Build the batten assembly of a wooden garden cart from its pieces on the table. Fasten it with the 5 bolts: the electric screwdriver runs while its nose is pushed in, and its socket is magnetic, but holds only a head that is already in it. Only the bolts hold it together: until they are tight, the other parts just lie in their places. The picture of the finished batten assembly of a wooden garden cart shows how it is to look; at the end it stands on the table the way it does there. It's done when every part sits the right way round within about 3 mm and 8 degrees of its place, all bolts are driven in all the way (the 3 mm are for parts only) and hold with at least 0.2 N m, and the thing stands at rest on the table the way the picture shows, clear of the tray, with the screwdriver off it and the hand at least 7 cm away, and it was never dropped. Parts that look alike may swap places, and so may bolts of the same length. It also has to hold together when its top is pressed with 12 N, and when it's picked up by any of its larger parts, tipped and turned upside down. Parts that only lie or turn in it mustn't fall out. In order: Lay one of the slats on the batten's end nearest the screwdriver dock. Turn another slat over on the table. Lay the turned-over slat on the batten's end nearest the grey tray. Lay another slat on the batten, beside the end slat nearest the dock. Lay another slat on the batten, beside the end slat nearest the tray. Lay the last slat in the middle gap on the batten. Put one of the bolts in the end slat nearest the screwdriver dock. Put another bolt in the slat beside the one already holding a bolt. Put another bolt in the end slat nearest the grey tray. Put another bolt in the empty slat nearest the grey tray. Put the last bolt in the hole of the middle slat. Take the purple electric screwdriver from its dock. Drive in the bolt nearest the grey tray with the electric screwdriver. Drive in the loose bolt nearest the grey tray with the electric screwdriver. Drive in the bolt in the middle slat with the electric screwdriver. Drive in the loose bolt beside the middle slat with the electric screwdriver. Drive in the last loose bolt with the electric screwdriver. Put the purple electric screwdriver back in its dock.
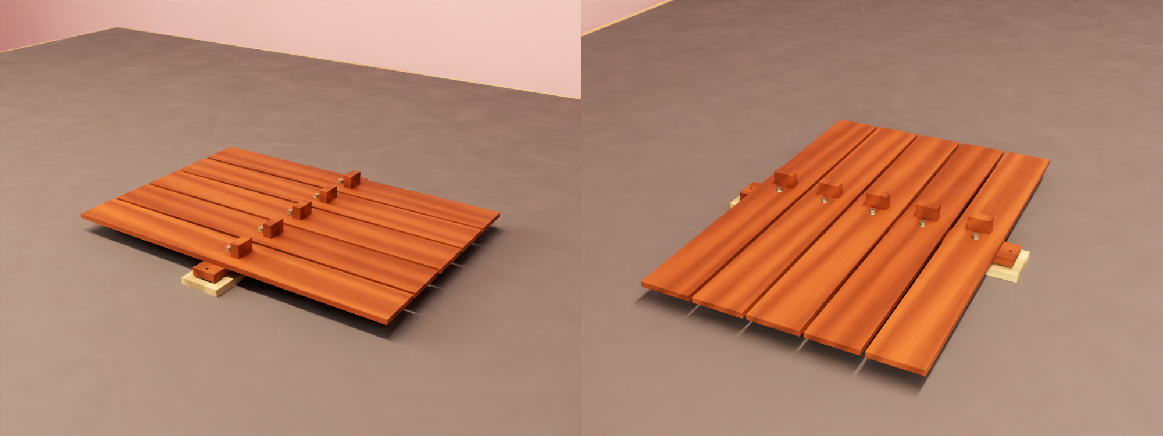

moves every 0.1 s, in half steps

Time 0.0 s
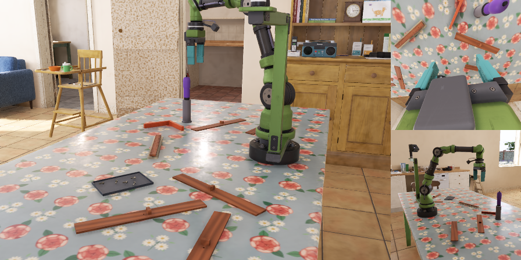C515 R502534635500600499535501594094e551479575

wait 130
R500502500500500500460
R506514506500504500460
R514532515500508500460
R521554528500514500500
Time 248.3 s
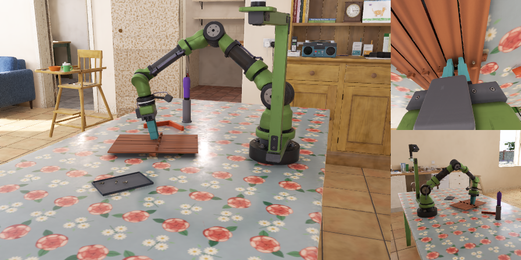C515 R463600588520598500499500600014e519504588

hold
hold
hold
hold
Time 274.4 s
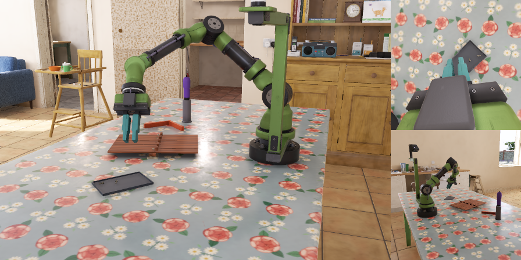C515 R455576492501582443400503503014e511503571

R455574444487478502500
R463568452489480501500
R472560464491484501500
R485548476495490503500
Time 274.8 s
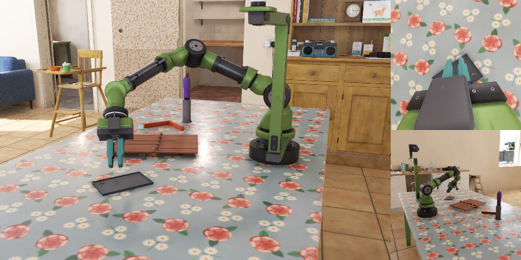C515 R447590482509577437401501487014e499521565

R493536489
R498522499
R499510502
hold
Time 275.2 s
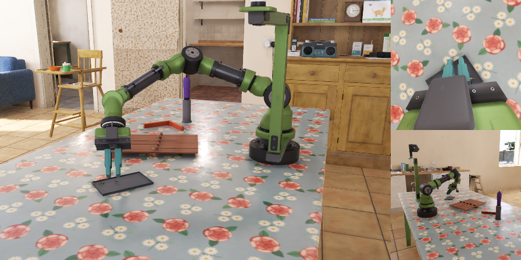C515 R447595481509576436401500486014e497525564

hold
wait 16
R498502512492502499500
R497506524484506499500
R496512539476510497500
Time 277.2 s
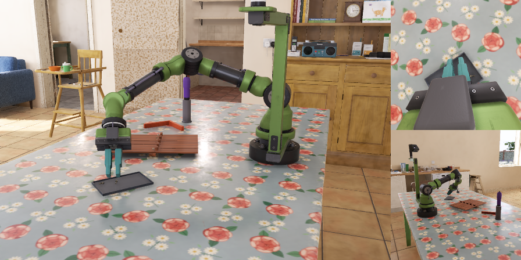C515 R446595483508573432401500488014e497527569

R498514546470510497500
R497514543471510497500
R496514532477508499500
R498516518485504500500
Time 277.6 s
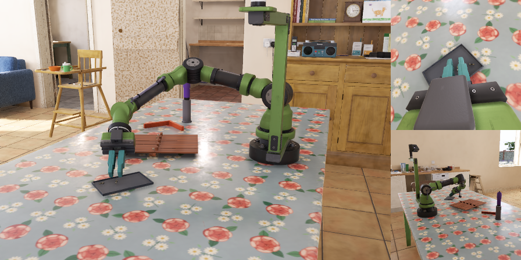C515 R445598492504558419400500495014e500536584

R502520507
R503518499
R501516498
hold
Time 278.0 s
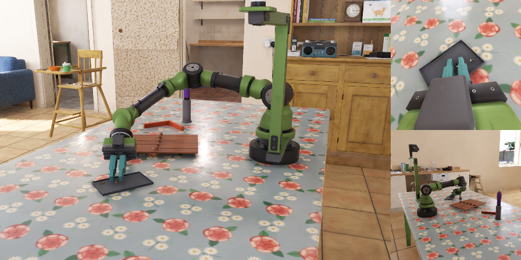C515 R446602492504556417400500496014e499540585

hold
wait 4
R500502500501500498496
hold
R500502500500500500496
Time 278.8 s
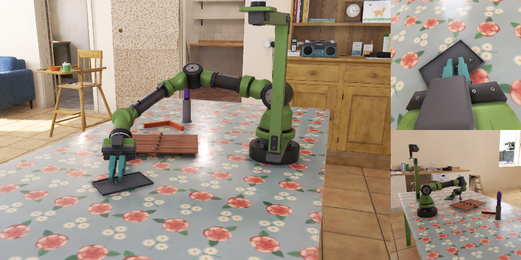C515 R445602492504556417400501496014e499540585

R502504501500500500505
R502502501500500500505
R502502501502500501505
R502502501503500499505
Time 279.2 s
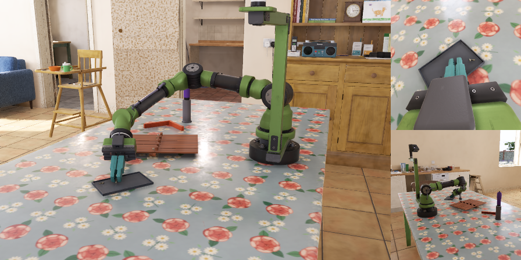C515 R446602492504556417400500496007e499540585

R500502500501500498500
hold
hold
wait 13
R500492500
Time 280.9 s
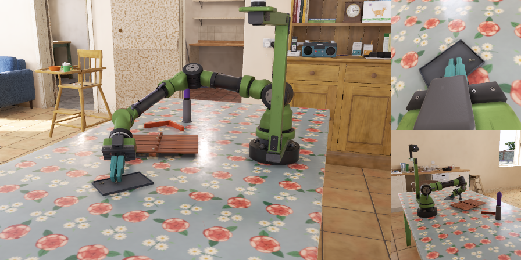C515 R446602492504556417400501496006e499540585

R500472500
R501454509506508500500
R502448528515518499500
R508458553527532496500
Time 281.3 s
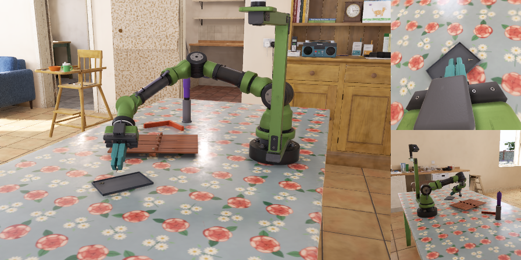C515 R446593496497562422400501505006e502531586

R519476579538548491500
R525492594546558487500
R523502598548560482500
R522502595547562477500
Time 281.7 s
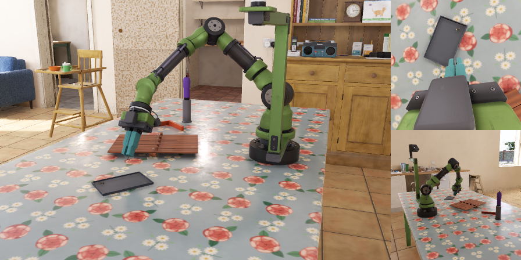C515 R451592516478585452411503546006e516501580

R520498595545562472500
R520494597540562467500
R520496601537564462500
R522498603532564458500
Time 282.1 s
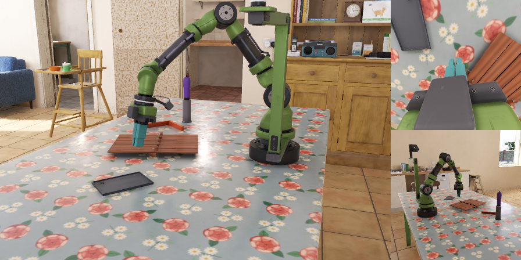C515 R455591537487598487443503582006e524489562

R522498602527562454500
R521498599522560452500
R518500596517558453500
R515506585511550459500
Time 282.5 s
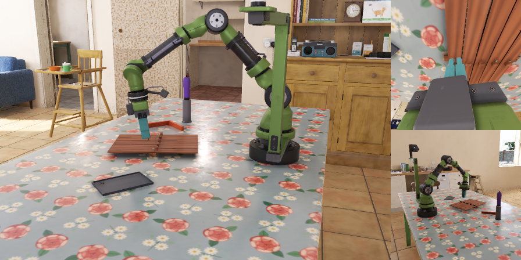C515 R459590558518598500485502599006e518494560

R510516566508538469500
R508524542504524480500
R505530518503510490500
R501522504501504496500
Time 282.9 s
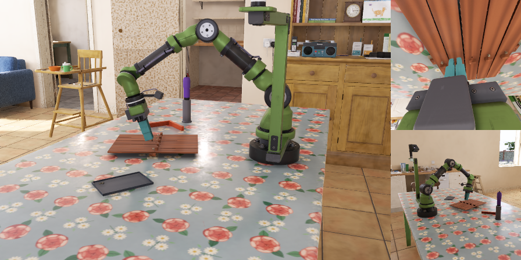C515 R461595565531595500500500600006e511501563

hold
R500502500
hold
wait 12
R503502499
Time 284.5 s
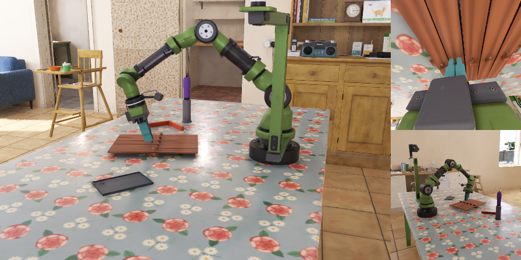C515 R461596565531595499500501600006e510502563

R511506499
R515508500
R510510501
R504510501
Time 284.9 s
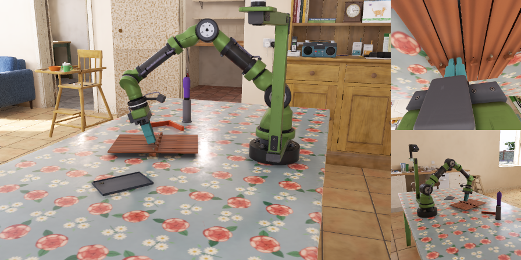C515 R463598565531595499500501600006e511501563

R502508501
R500506500
R500506500
R500506500
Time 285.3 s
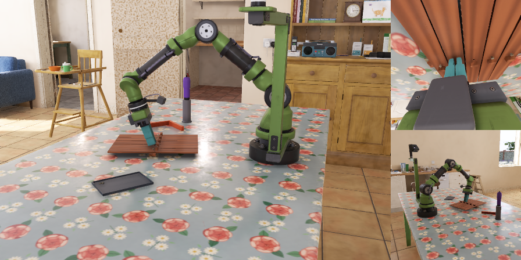C515 R463599565531595499500501600006e511502563

R500506500
R500506500
hold
hold
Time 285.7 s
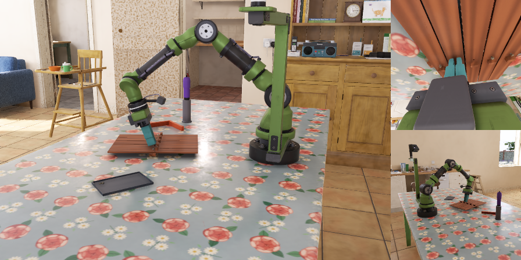C515 R463599565531595499500501600006e510502563

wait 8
R500504500
R500502500
R502502501
hold
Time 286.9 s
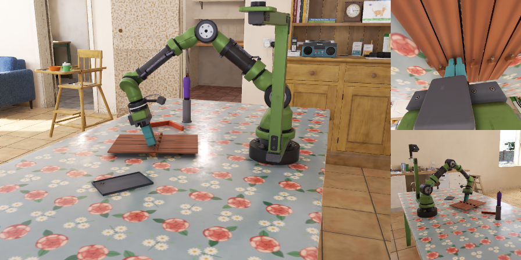C515 R463599565531595499500501600006e511502563

hold
R502504501
R504506499
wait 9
R502504501
R500502500
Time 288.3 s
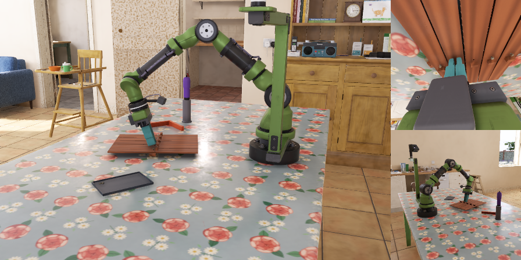C515 R463599566530595499500501600006e511501563

R501502498
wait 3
R503502499
R503504499
R503506497
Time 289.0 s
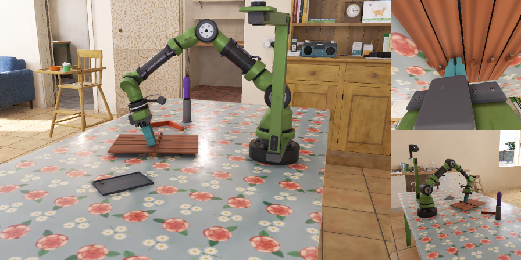C515 R463599566530595500500500600006e511501563

hold
hold
hold
hold
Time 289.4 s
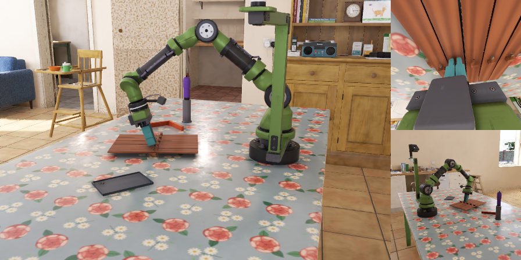C515 R463599565530595500500500600006e511501563

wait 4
R503504499
R501502498
R500502500
R502502501
hold
hold
hold
R503504503
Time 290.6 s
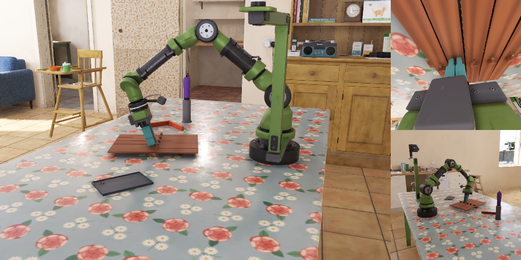C515 R463599565530595499500501600006e511501563

R503506503
hold
R502506501
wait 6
R502504501
R500502500
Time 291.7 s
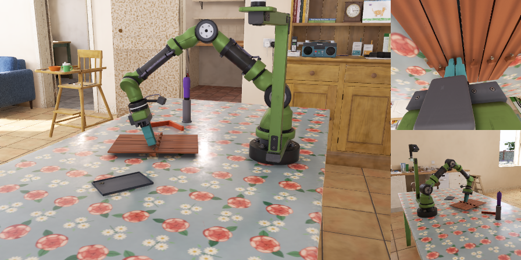C515 R463599566531595499500501600006e511502563

hold
hold
R499500497
hold
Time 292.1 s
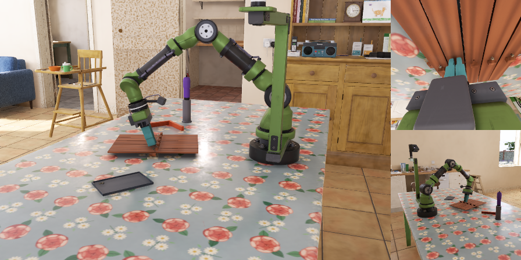C515 R463599566531595500500500600006e510502563

R501500496
hold
R501502496
hold
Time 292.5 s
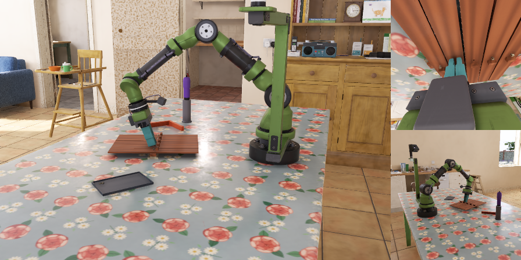C515 R463600565531595500500500600006e511502563

hold
hold
hold
hold
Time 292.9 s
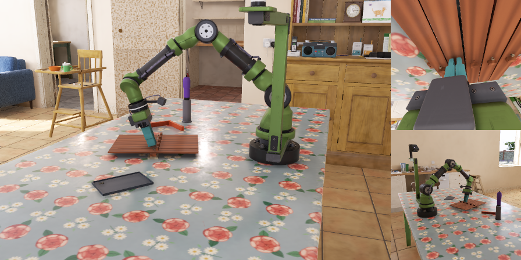C515 R463600565531595500500500600006e510502563

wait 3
R500500500500500500514
R500500500500500500508
hold
hold
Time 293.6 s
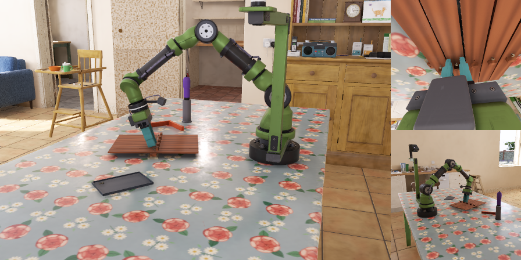C515 R463600565531595500500500600020e510502563

hold
hold
hold
R500500500
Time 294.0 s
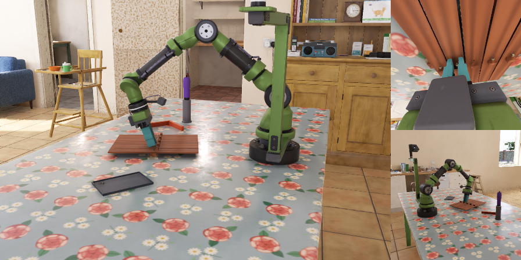C515 R463600565531595500500500600014e510502563

hold
hold
hold
hold
